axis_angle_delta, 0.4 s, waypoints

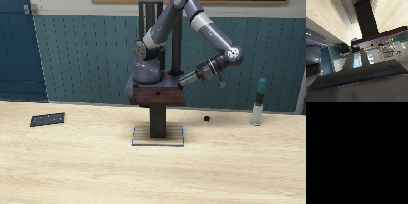R 408 199 220, 7 -87 -48, 100 8 0, 22. Base. Camera 1507 201 649, -90 -10 -43, -11 99 -1

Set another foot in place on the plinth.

position: 0.0 0.0 -0.2; rotation: 1.00 -0.03 -0.05 0.2; gripper: 0.0
base: 0.0 0.0 0.0
